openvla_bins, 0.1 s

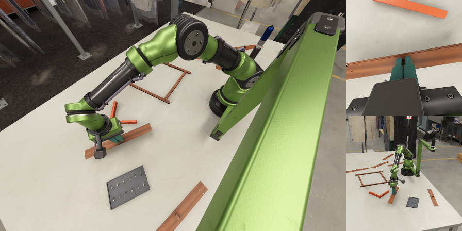R -230 97 484, 1 48 88, 90 -39 20, 7. Camera 528, 0 -48 -88

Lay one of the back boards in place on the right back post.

132 113 135 128 134 140 0
